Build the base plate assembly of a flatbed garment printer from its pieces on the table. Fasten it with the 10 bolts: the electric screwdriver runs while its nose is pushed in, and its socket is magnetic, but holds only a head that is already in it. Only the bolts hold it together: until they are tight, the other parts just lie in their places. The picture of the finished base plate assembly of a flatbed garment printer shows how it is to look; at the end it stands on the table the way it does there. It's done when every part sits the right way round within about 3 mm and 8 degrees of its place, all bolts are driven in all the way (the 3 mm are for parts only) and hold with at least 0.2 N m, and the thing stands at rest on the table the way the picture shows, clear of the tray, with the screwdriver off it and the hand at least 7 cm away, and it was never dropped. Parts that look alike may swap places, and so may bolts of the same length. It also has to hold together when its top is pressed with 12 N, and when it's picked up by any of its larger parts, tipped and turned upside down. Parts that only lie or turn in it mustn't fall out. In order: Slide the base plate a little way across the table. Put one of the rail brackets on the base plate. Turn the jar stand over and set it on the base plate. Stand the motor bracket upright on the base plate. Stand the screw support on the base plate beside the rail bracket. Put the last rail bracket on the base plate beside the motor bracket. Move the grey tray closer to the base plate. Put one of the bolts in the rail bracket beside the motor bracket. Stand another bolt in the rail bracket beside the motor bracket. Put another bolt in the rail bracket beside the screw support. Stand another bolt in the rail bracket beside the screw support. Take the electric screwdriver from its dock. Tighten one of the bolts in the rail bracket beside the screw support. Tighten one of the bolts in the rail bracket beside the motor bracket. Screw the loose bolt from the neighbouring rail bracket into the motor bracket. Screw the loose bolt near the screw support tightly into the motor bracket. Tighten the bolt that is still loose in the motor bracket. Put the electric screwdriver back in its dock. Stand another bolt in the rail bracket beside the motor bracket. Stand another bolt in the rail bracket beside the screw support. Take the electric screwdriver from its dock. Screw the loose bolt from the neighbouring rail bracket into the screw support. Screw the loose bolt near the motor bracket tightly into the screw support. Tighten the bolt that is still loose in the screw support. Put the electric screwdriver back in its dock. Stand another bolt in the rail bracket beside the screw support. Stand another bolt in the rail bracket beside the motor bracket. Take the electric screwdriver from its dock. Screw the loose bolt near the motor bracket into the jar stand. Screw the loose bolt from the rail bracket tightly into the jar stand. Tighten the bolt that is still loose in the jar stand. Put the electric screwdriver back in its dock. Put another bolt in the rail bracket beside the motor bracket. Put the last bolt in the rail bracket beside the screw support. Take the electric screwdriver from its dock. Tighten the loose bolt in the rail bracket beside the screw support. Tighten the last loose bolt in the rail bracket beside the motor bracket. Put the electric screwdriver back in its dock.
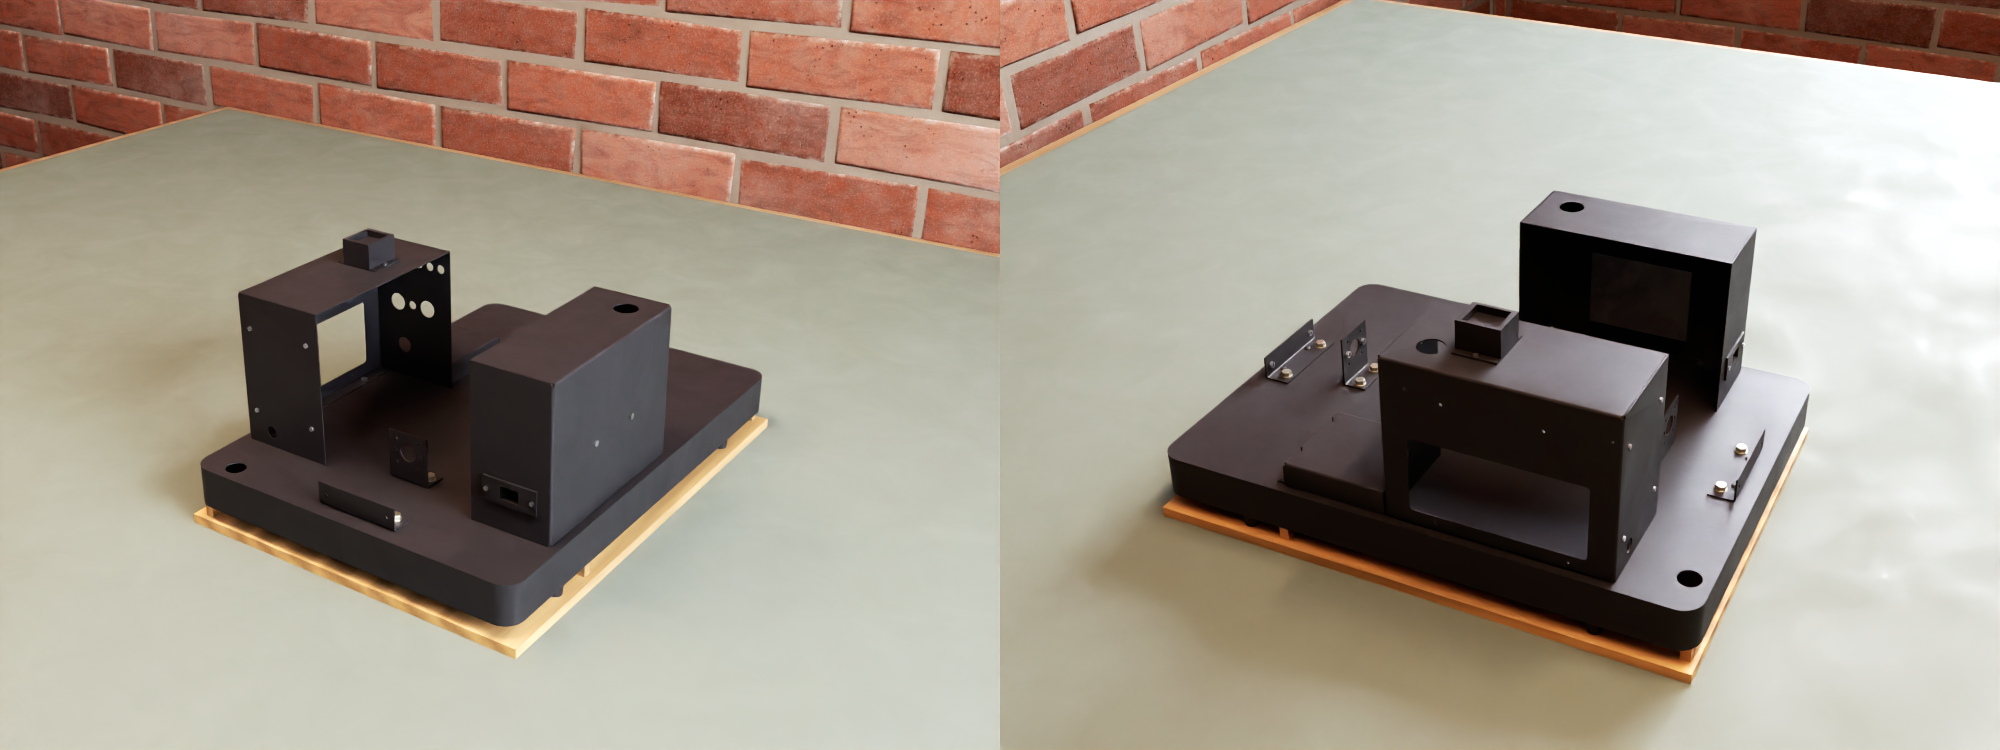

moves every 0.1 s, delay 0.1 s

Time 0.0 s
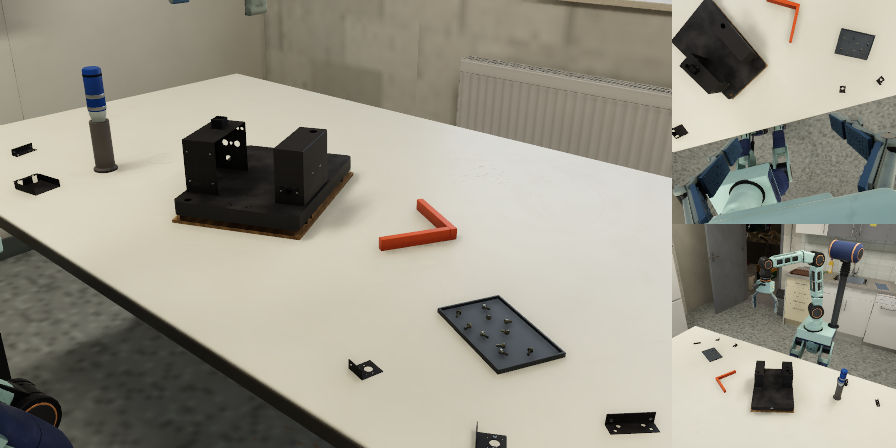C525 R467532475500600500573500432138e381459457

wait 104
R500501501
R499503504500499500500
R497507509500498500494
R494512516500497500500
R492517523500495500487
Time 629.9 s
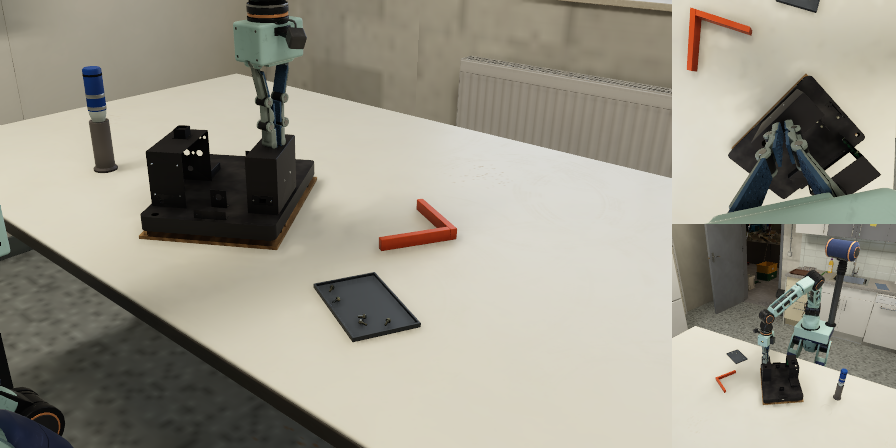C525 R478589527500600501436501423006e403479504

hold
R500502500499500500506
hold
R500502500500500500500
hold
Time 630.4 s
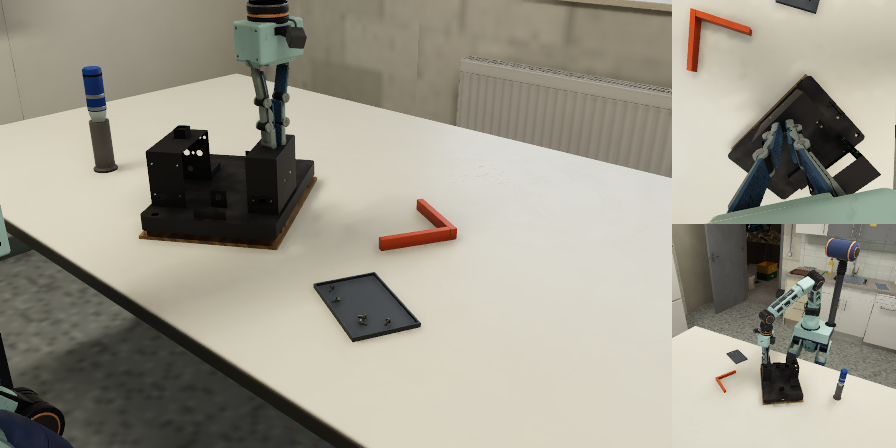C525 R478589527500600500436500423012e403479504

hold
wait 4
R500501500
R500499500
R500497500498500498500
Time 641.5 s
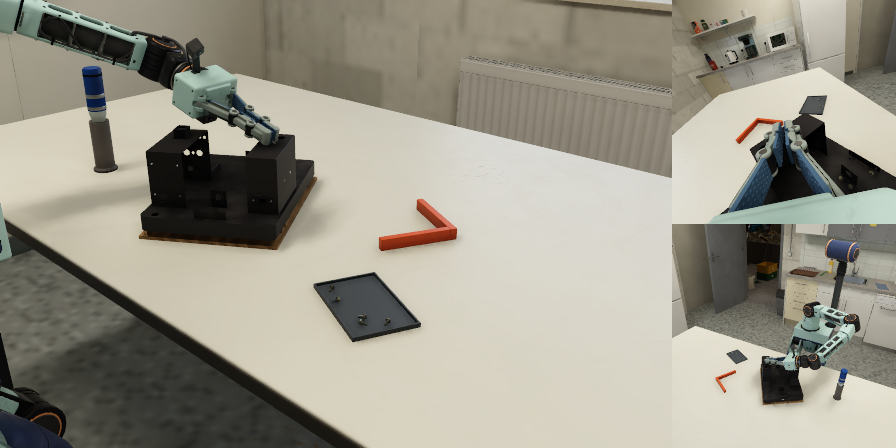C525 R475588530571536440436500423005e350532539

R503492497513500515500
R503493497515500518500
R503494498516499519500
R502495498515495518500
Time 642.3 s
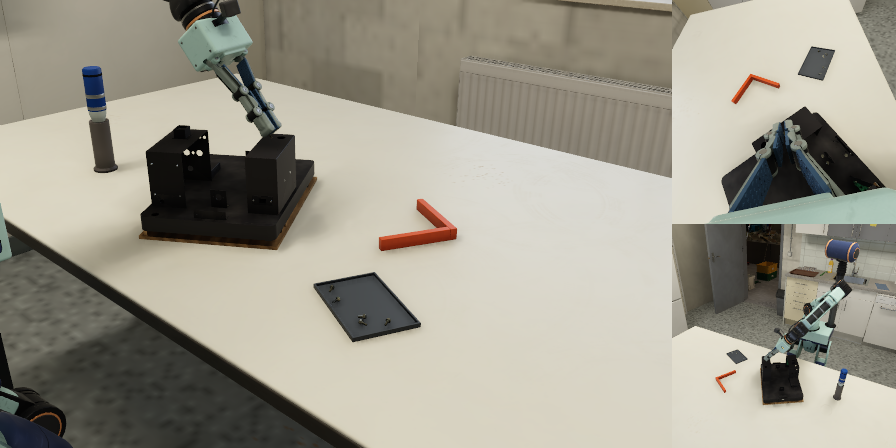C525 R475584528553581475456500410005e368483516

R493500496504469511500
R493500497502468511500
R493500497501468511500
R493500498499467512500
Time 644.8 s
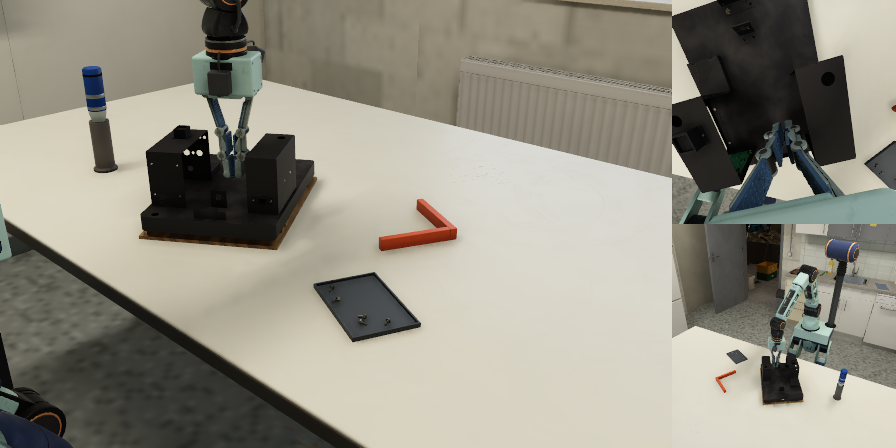C525 R462601526500600500598500482005e407473489

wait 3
R499500495
R498500490
R497501481
R495503473
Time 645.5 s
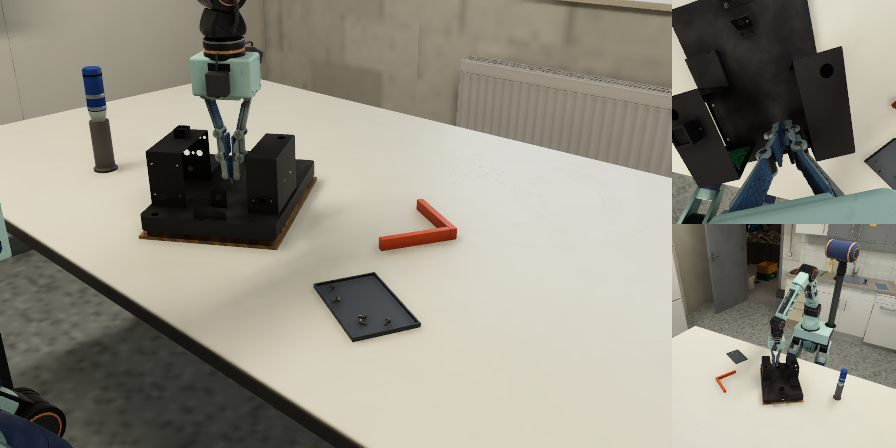C525 R461601521500600500598500482005e407472487

R495507474
R496512479
R498516487
R499517493
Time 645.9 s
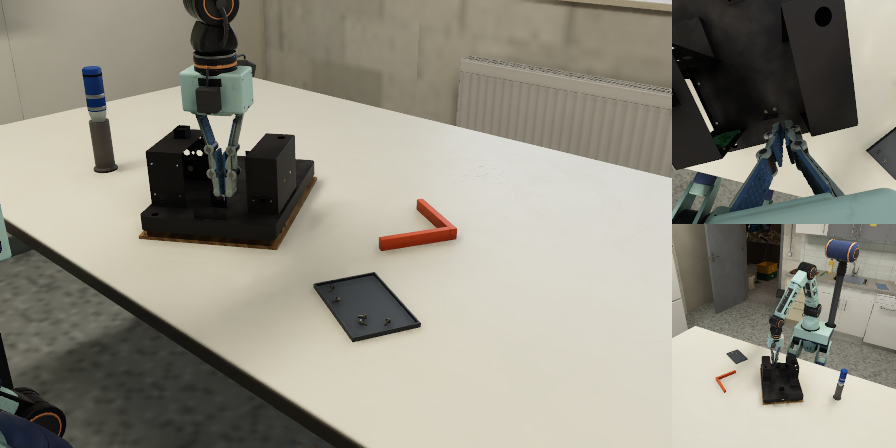C525 R459606512500600500598500482005e408471484

R499513497
R499508499
hold
hold
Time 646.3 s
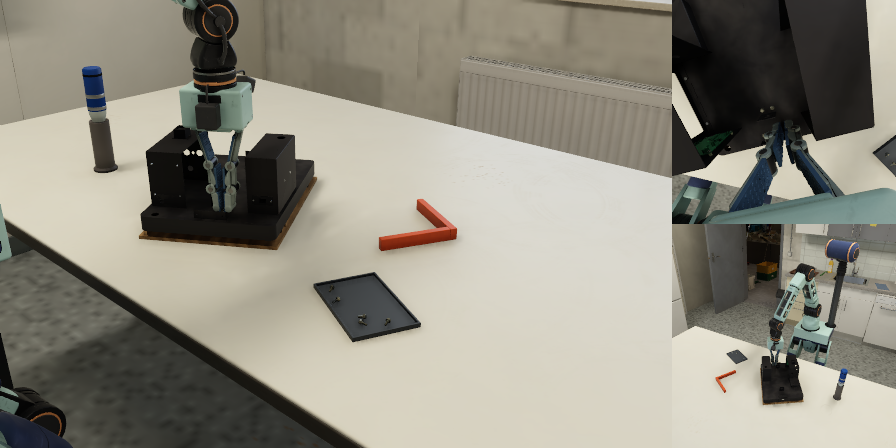C525 R459610511500600500598500482005e410473485

hold
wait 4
R500500500499500499500
hold
hold
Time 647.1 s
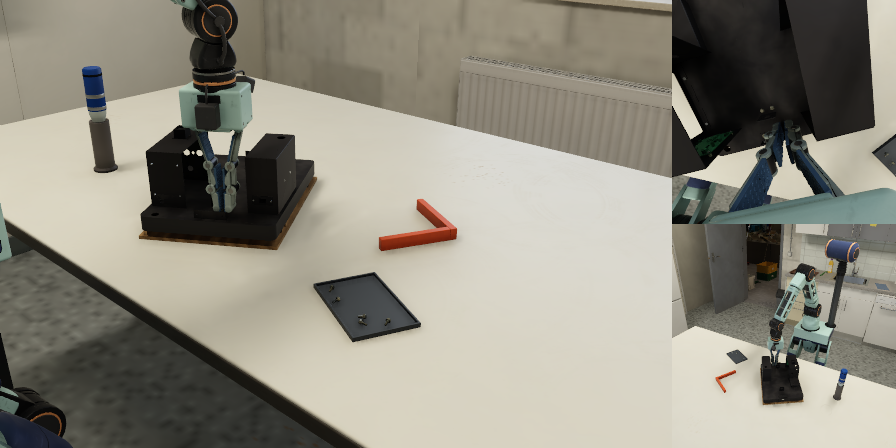C525 R459610511501600499598499482005e409472485

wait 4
R501501500
R501503500
R500504500
hold
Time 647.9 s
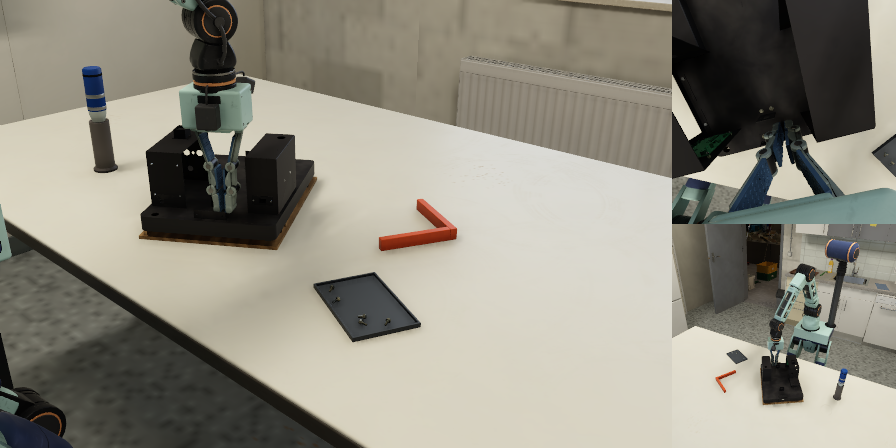C525 R459611511501600499598499482005e410473486

hold
hold
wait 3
R500501500e497503501
R500503500
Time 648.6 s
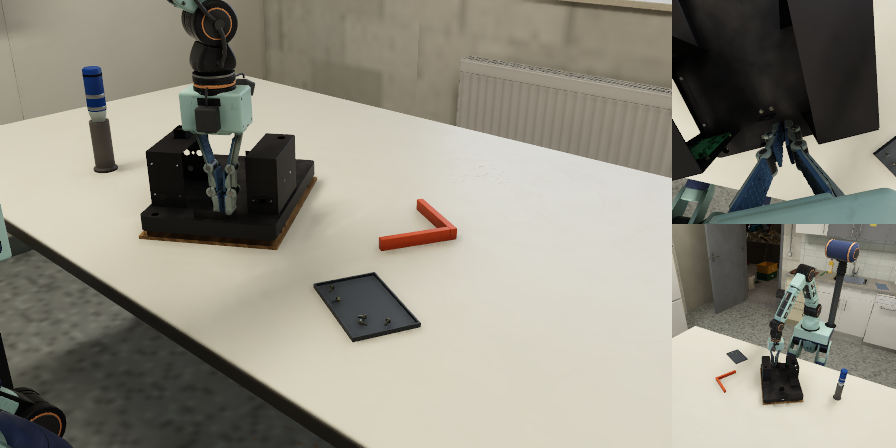C525 R459611511501600499598499482005e409474486

R500503500
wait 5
R500501500
R500500500
hold
R500499500
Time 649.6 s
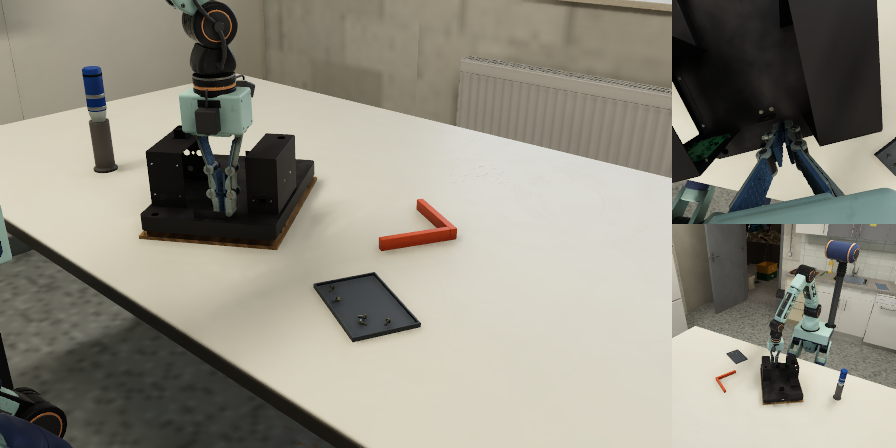C525 R459612511501600499598499482005e409474486

hold
R500500501
R500502501
hold
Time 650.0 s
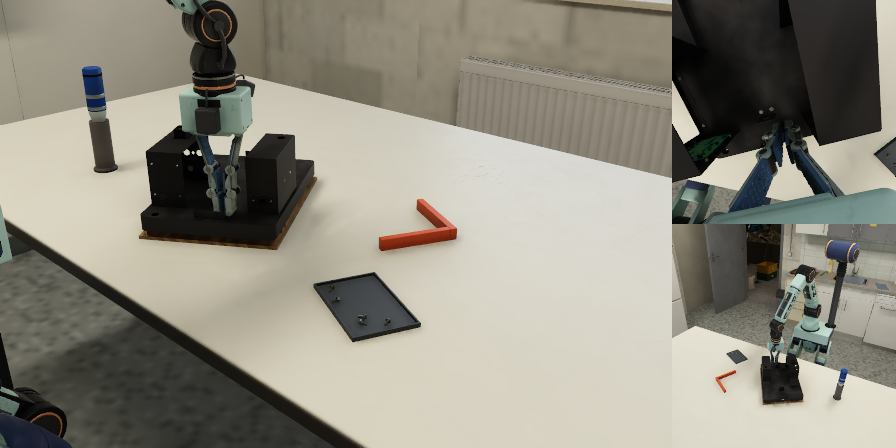C525 R459612511501600499598499482005e409474486

hold
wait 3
R500501500500500500507
hold
hold
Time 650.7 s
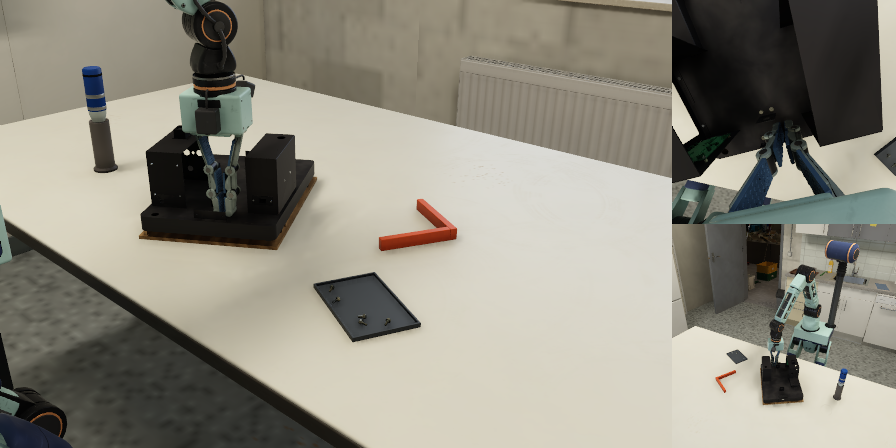C525 R459612511501600499598499482006e409474487

hold
R500501500500500500509
hold
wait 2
R500501500501500500515
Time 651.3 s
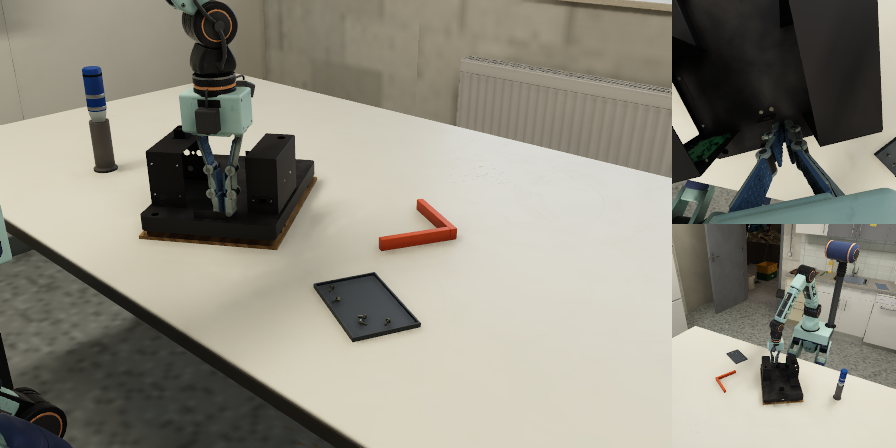C525 R459612511501600499598499482006e409474487

hold
R500501500500500500493
hold
R500500500500500500488
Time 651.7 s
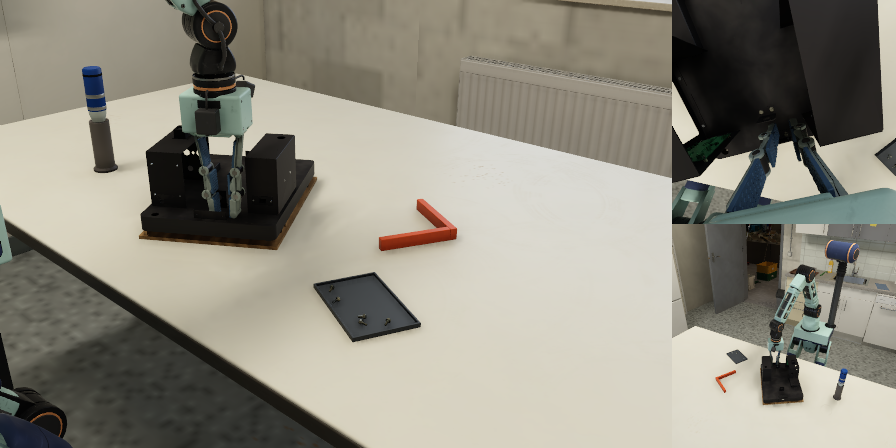C525 R459612511501600499598499482010e409474486

hold
hold
hold
hold
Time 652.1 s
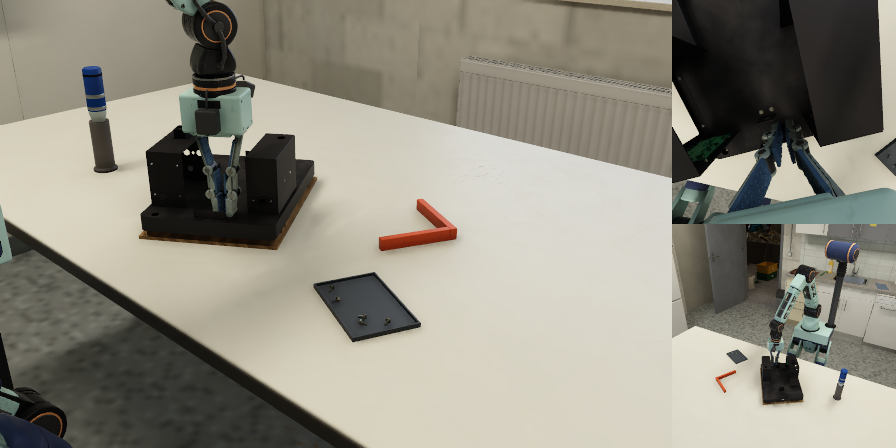C525 R459612511501600499598499482008e409474486

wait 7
R500498500
R500495500
R500494500e499495500
hold
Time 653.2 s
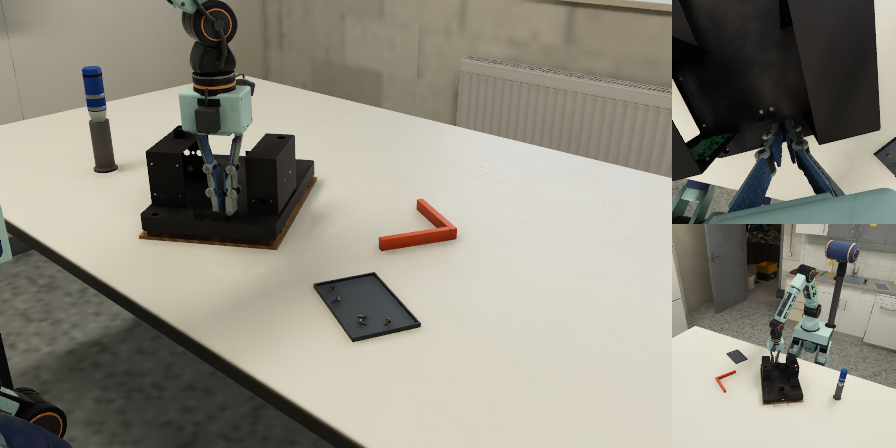C525 R459610511501600499598499482008e409473486

hold
R500500500
hold
hold
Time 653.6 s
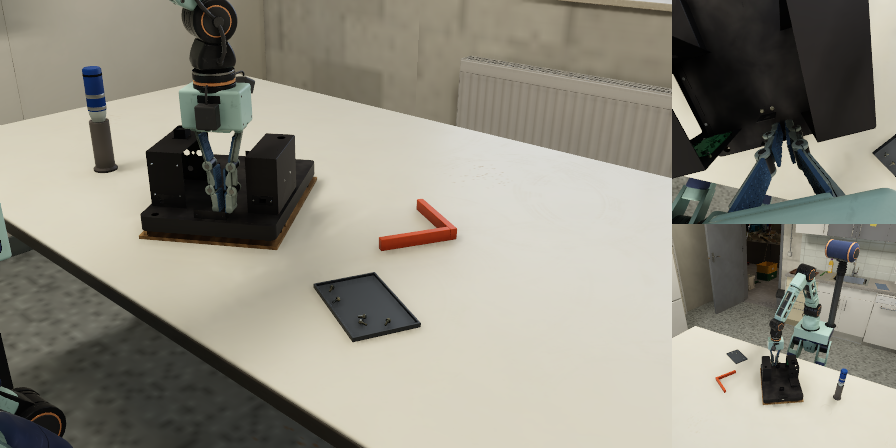C525 R459610511501600499598499482008e409472486

hold
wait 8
R500496500
R501492500500500501500
R501484500
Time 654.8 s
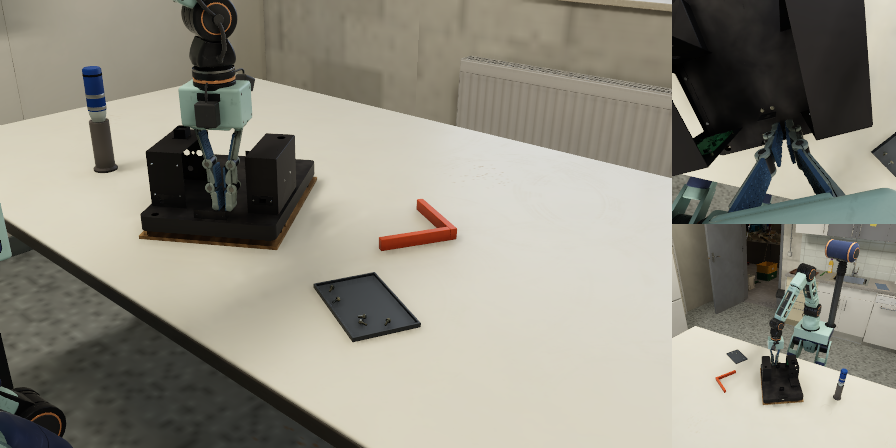C525 R459608511500600499598500482008e408472485

R501477500
R501471500
R501467499
R501467498500502500500
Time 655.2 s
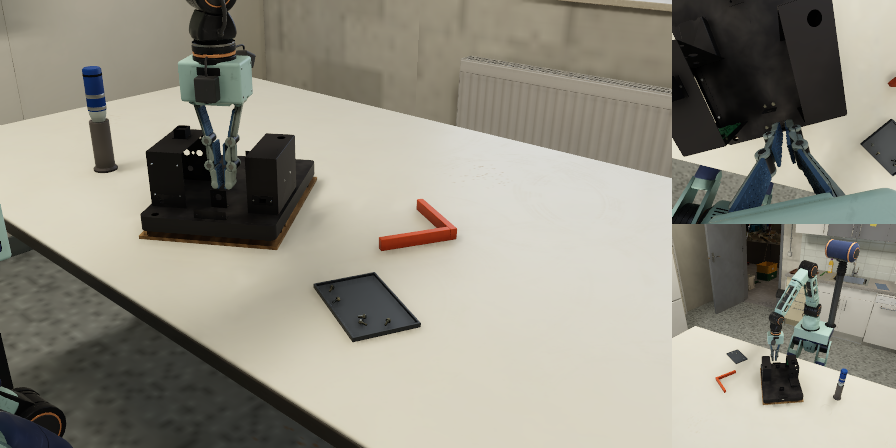C525 R460594511500600500598499481008e402467480

R502472497500506500500
R506479494500512501500
R509484491500519501500
R512492488500526500500
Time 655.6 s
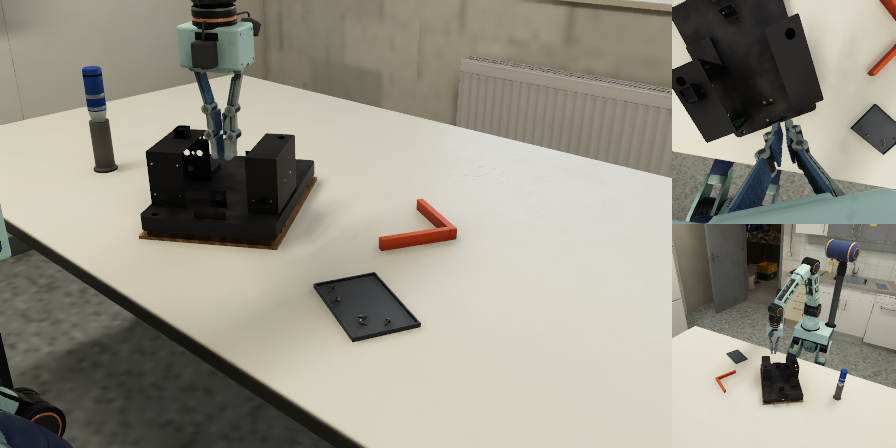C525 R462586508500600500593500464008e399465476

R514498486500532500500
R515504484500534500500
R516507482499535500500
R515508482499535500500
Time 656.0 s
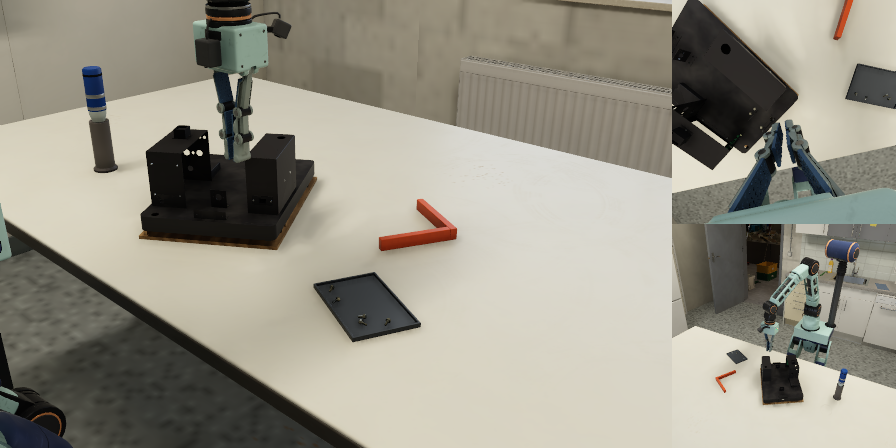C525 R469587500500600500559500419008e401466478

R515510483500536500505
R514511482500535499500
R514510482500535499500
R514510482500535500500
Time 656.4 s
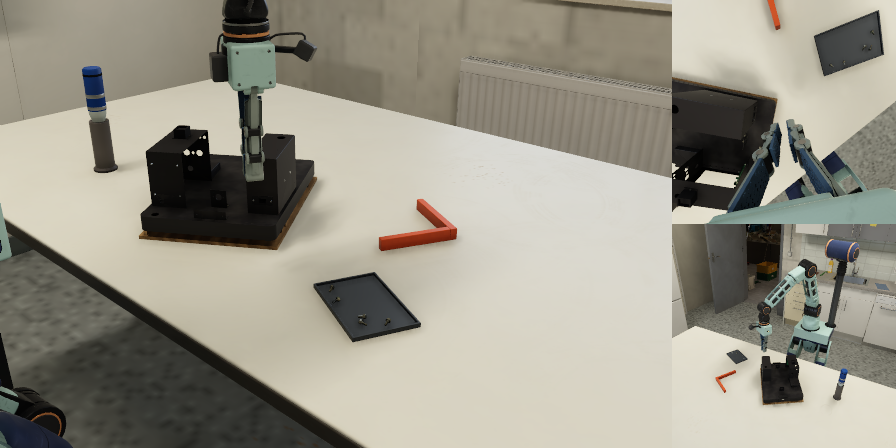C525 R476592493500600500509500400013e406469480

R514511481500535500497
R514512481500536499500
R514511481500535499500e511509511
R513510482500534500500
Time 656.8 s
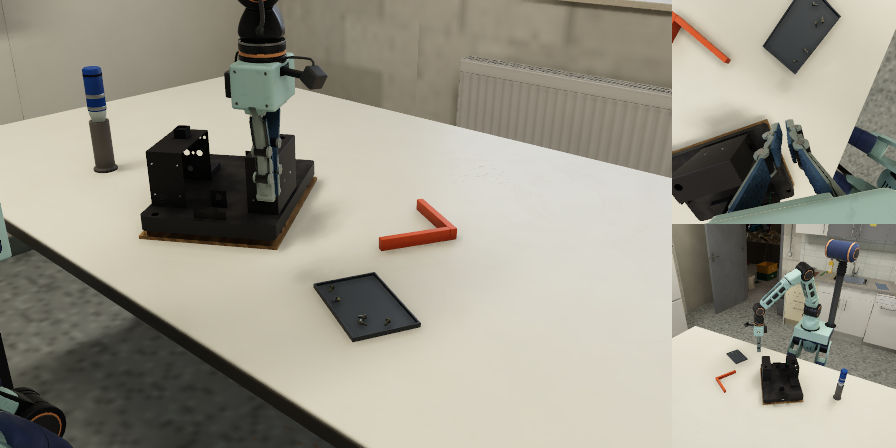C525 R481596485500600500462500407010e411473484

R512511483500535500500
R511511483499535500500
R511511483499535500504
R511511483500535499500
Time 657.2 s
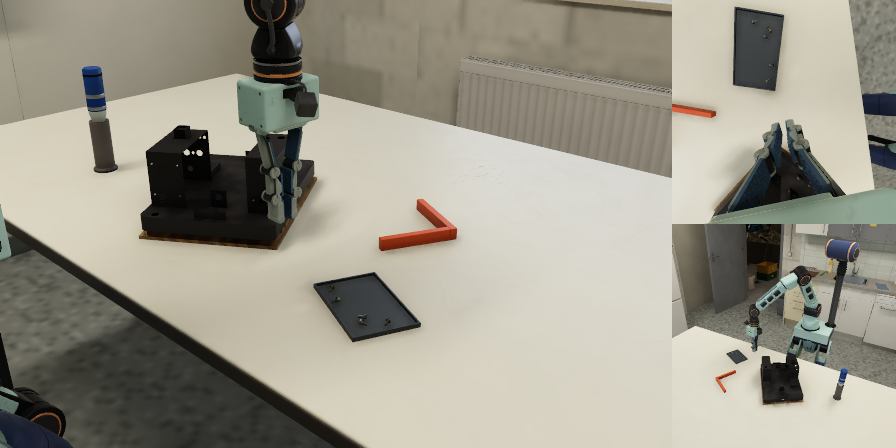C525 R487602477500600500416500446015e417478488

R511511483500535499500
R511510483500535500497
R511511483499536500500
R511511484499535499500
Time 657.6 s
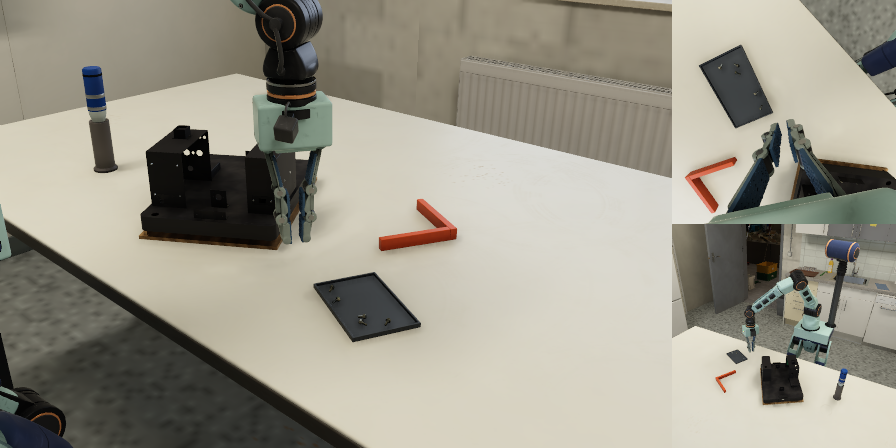C525 R491606470500600500400500491011e423484491

R510511485500535499500
R511510485500535500500
R512511486500535500500
R511511486500535500500
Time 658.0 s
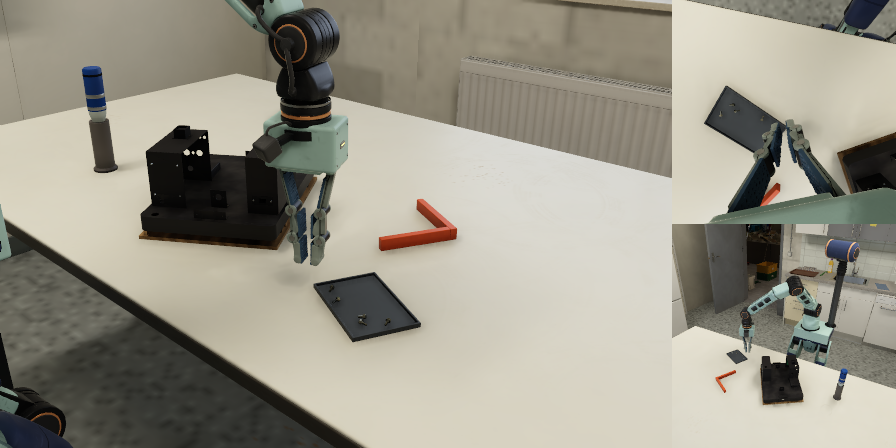C525 R496610464500600500410500543011e430492493

R510510487500534499504
R510509488499530499500
R508507491499525500497
R506505493500518500500e507513504
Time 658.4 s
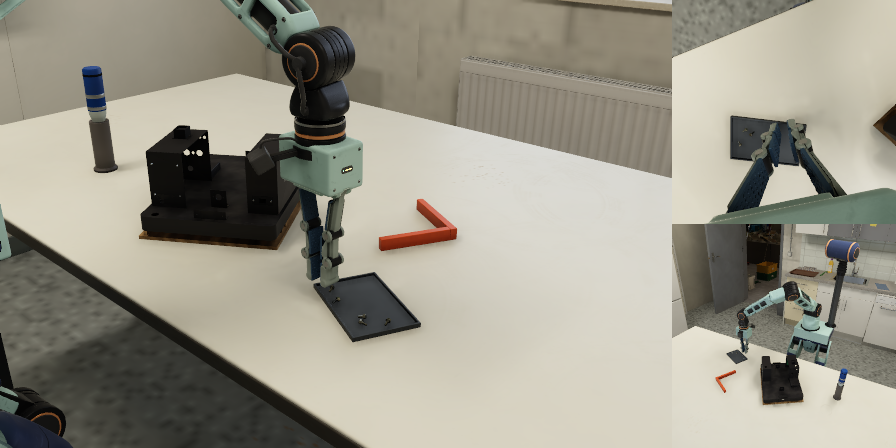C525 R501615458500600500441500581012e435499495

R504504496500511500500
R501502498500505500500
hold
R500500500
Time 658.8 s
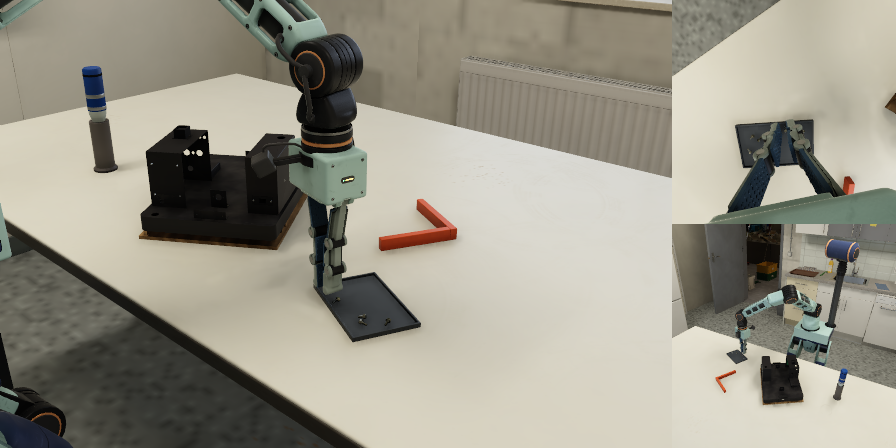C525 R501615458500600500447500585012e436501496

hold
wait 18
R501500500
R503502501
R505504503
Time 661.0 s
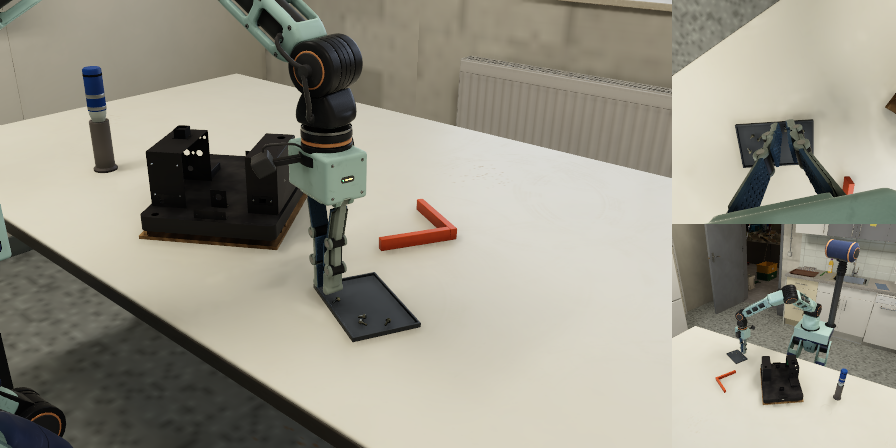C525 R502615458500600500446500584012e436501496

R508507505
R509510506
R508512505
R506511503
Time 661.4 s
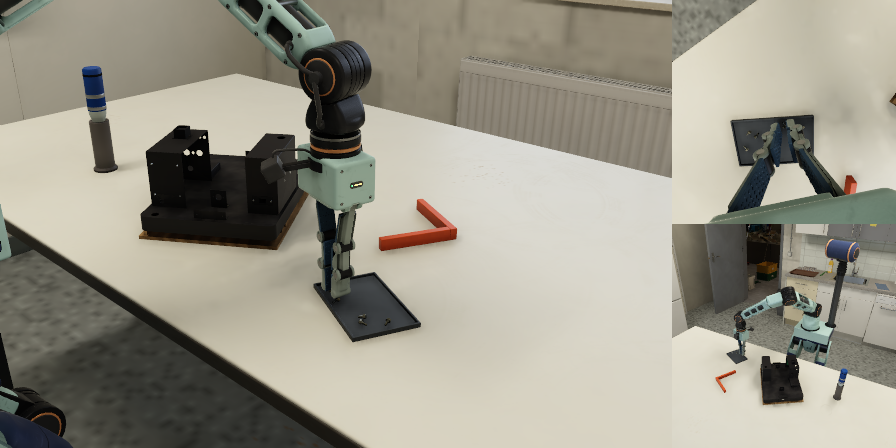C525 R505620460500600500446500584012e439505496

R504508501
R502504501
R500501500
hold
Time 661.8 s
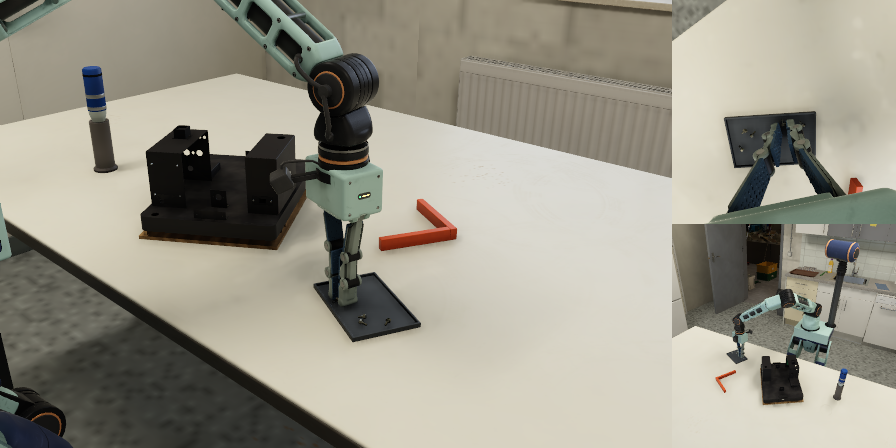C525 R506622460500600500446500584012e440507496

hold
hold
hold
hold
R499501500
R499502500
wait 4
R500502500500500500494
R500502500500500500494
